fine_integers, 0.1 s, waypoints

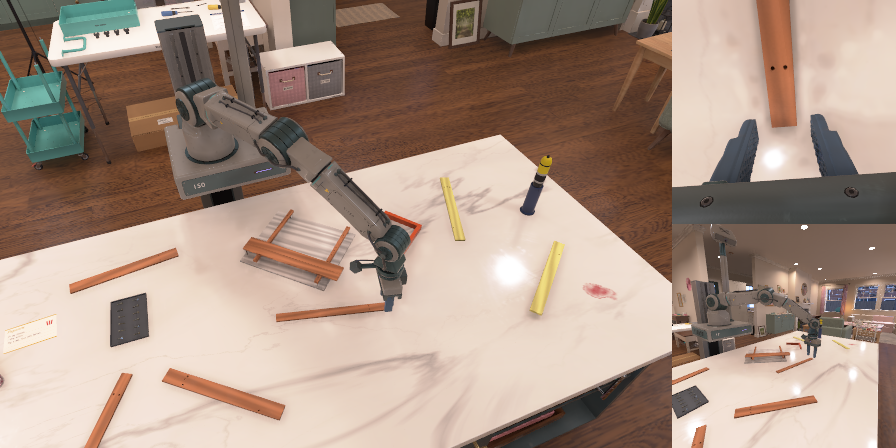R 663 330 34, 1 0 -100, -97 24 -1, 43. Base. Camera 1300 -45 1047, -67 24 -70, 36 93 -1
66339,33025,3401,-19349,24678,-36,4338,0,0,0

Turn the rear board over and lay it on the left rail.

65293,27949,3684,-19371,24703,-66,4338,41,0,-6
